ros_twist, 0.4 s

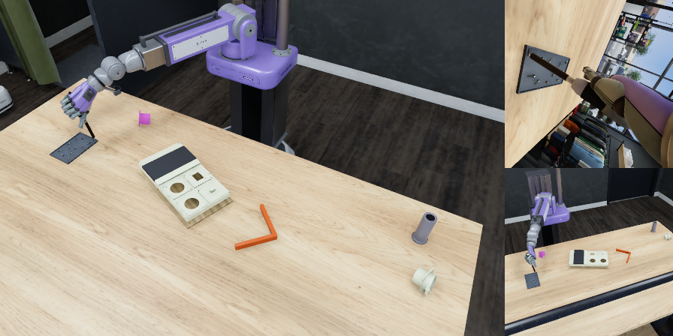R 720 -322 141, 37 -82 -44, 87 47 -15, 0, tips 64 96 79, 21 45 87, 5 36 82, -11 35 78, -28 38 73. Base. Camera 1426 809 1021, -62 -33 -71, -48 88 1

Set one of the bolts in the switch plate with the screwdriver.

twist: {linear: {x: 0.034, y: -0.069, z: -0.047}, angular: {x: 0.55, y: 0.25, z: 0.00}}
gripper: {position: 0.000}
thumb: {thumb_x: 0.000, thumb_y: 0.000, thumb_z: 0.000}
index: {index_x: 0.000, index_y: 0.000, index_z: 0.000}
middle: {middle_x: 0.000, middle_y: 0.000, middle_z: 0.000}
ring: {ring_x: 0.000, ring_y: 0.000, ring_z: 0.000}
little: {little_x: 0.000, little_y: 0.000, little_z: 0.000}
cmd_vel: {linear: {x: 0.000, y: 0.000}, angular: {z: 0.000}}
